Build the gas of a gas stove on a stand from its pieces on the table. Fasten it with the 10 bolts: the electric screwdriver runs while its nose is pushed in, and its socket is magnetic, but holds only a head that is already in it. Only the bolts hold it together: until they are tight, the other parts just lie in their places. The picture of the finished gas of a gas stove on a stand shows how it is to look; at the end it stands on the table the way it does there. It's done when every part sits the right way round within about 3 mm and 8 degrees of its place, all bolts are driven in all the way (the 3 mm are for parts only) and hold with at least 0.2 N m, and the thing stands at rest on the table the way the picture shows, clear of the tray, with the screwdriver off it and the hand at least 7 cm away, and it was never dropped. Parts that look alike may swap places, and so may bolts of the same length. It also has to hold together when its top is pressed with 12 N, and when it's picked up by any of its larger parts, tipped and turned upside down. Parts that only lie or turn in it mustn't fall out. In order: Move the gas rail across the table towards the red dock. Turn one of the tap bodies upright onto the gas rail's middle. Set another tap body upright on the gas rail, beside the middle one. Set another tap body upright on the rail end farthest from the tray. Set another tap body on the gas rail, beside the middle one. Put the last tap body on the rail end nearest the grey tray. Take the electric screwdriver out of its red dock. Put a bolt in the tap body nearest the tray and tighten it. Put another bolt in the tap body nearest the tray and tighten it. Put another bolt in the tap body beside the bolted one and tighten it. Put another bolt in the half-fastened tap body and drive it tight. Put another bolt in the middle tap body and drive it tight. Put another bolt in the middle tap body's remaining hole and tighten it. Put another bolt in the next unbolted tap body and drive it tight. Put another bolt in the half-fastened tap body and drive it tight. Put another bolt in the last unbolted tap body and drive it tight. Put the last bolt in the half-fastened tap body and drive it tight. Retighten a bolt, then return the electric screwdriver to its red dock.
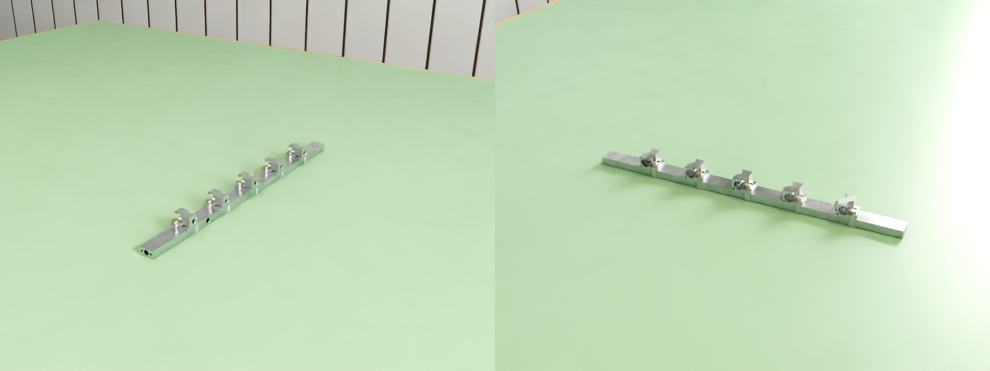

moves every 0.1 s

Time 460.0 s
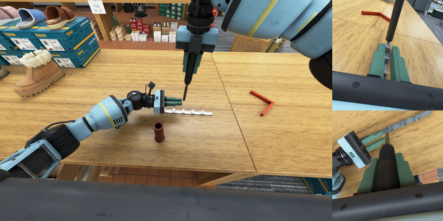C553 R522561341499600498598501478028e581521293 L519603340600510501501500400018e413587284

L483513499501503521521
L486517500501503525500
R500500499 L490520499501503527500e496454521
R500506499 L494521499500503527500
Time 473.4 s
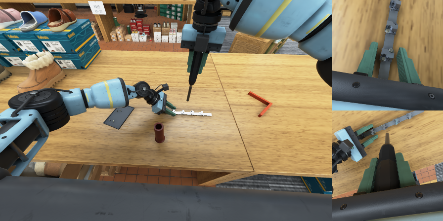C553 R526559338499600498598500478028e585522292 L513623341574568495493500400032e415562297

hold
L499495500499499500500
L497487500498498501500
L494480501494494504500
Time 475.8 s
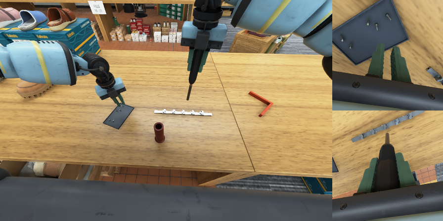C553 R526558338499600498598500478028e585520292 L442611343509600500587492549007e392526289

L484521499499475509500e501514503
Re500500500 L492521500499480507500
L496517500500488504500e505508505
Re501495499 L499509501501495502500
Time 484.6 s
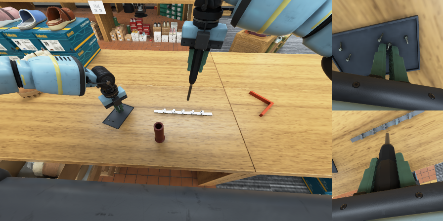C553 R526557338499600498598500478028e585520292 L439623343500600500574500568007e394532291

L501500500500500500493
hold
hold
hold
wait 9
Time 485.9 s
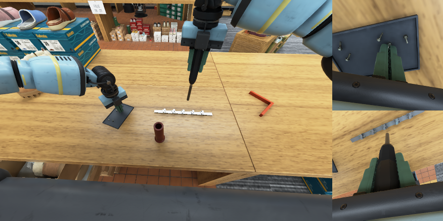C553 R526557338499600498598500478028e585520292 L439623343500600500574500568002e395532291

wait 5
L500498500
L500490500500502498500
L501480501500506496500
L503472500501515491500
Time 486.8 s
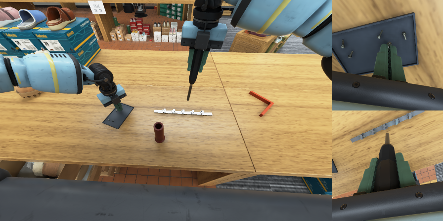C553 R526557338499600498598500478028e585520291 L439619343503600500576498565002e393531290

L507469499502522486500
L515475498503526484500
L523483498505527483500
L531489499507526483500
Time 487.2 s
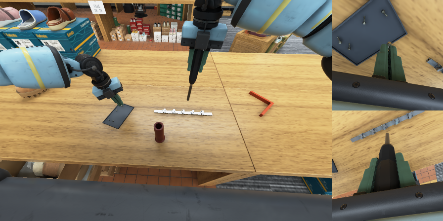C553 R526557338499600498598500478028e585520292 L446608342525597499592476532002e386532285

L535492499509525483500e499511500
L537496498510525483500
L539497498512524482500
L539499497514523483500
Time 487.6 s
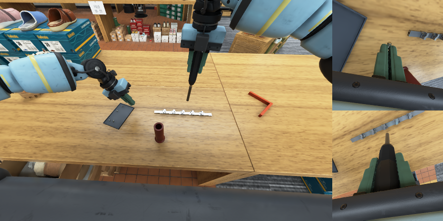C553 R526559338499600498598500478028e585521292 L462607342549587499587451492002e386540286

L540497497515522483500
L541498496516522483500
L541499497518521483500
L539499498519519483500
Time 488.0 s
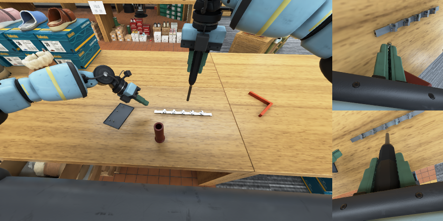C553 R526558338499600498598500478028e585521292 L480606341569572499563439452002e389550287

L539498498520518483500
L540498498522516482500e512529502
L541498497523515482500
L539497497523513483500
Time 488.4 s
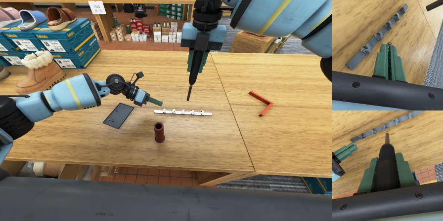C553 R526558338499600498598500478028e585521292 L495605340584555499535445424002e395563288

L537497497524512483500
L537498498525511483500
L537498500526509483500
L536497499525507484500
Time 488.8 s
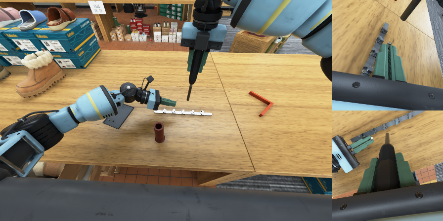C553 R526558338499600498598500478028e585520292 L514604339596529499506476403002e406579287

L532496498522505486500
L524497498515502490500
L516499499508501495500
L508500500
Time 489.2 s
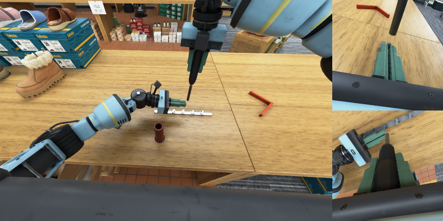C553 R526558338499600498598500478028e585520292 L524603338599515499500498400002e416589284

hold
hold
hold
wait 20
R500501500
